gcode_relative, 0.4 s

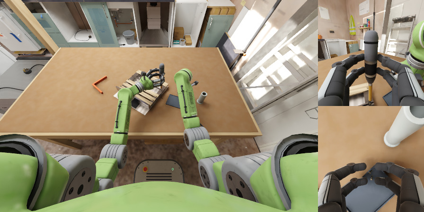R 577 -200 787, 18 -29 -94, -89 -45 -3, 16, tips 18 -16 129, 18 16 129, -18 15 129, -18 -15 129. L 636 -13 949, 64 -77 1, -77 -64 -1, 23, tips 18 19 146, 18 -20 146, -18 -20 146, -18 19 145. Base. Head 0 58. Camera 103 0 1431, 53 0 -85, 0 -100 0

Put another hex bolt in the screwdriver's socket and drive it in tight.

T1 G91 G1 X-0.2 Y0.0 Z-5.3 A-0.4 B0.9 C0.0 S10.7
T1 M100 (thumb) 0.0 2.6 0.0
T1 M100 (index) 0.0 -2.3 0.0
T1 M100 (middle) 0.0 -2.3 0.1
T1 M100 (ring) 0.0 2.3 0.0
T2 G91 G1 X0.0 Y0.0 Z0.0 A0.0 B0.0 C0.0 S8.5
